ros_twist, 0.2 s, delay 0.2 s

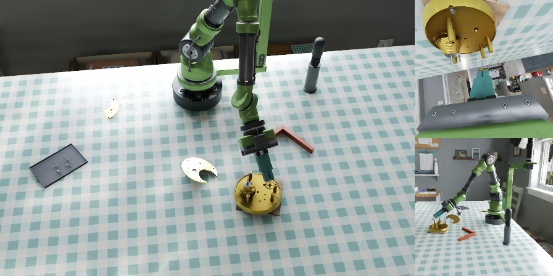R 451 150 869, 80 20 -57, -19 98 8, 2. Camera 1229 -98 1974, -64 7 -76, 11 99 0

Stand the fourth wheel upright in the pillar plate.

twist: {linear: {x: 0.003, y: -0.001, z: -0.083}, angular: {x: 0.00, y: -0.04, z: -0.03}}
gripper: {position: 0.000}
